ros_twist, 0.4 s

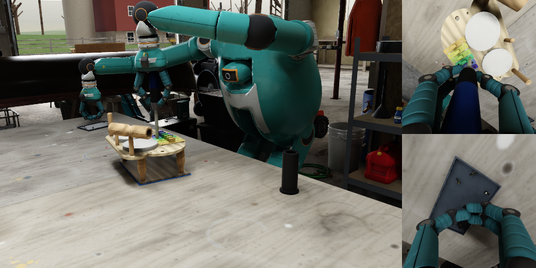R 518 -531 30, 0 -1 -100, 69 -72 0, 0, tips 0 -6 128, 12 4 130, -12 4 130. L 579 119 205, -5 1 -100, 69 -72 -4, 17, tips 0 18 145, 12 -18 146, -12 -15 147. Base. Camera 1105 1008 383, -59 -76 -26, -79 62 -3

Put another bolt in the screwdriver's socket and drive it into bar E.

right_twist: {linear: {x: -0.009, y: 0.067, z: 0.044}, angular: {x: 0.23, y: 0.01, z: 0.00}}
right_gripper: {position: 0.000}
right_thumb: {thumb_x: 0.000, thumb_y: 0.000, thumb_z: 0.000}
right_index: {index_x: 0.000, index_y: 0.000, index_z: 0.000}
right_middle: {middle_x: 0.000, middle_y: 0.000, middle_z: 0.000}
left_twist: {linear: {x: -0.048, y: 0.002, z: 0.037}, angular: {x: 0.00, y: 0.00, z: 0.00}}
left_gripper: {position: 0.002}
left_thumb: {thumb_x: 0.000, thumb_y: 0.000, thumb_z: 0.000}
left_index: {index_x: 0.000, index_y: 0.000, index_z: 0.002}
left_middle: {middle_x: 0.000, middle_y: 0.000, middle_z: 0.000}
cmd_vel: {linear: {x: 0.000, y: 0.000}, angular: {z: 0.000}}
